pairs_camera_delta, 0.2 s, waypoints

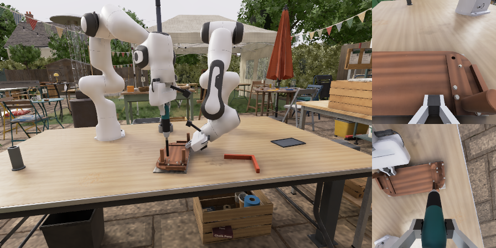R -82 -52 764, 4 97 24, -25 25 -94, 31. L 10 107 973, -83 51 22, 10 -25 96, 0. Camera 380, -3 -97 -25

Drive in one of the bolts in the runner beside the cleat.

R: position x=+2 y=+6 z=+2 rotation rx=+0.1 ry=+0.7 rz=+0.3 grip=-10 | L: position x=+0 y=+5 z=+3 rotation rx=+0.2 ry=+0.1 rz=-0.4 grip=+1
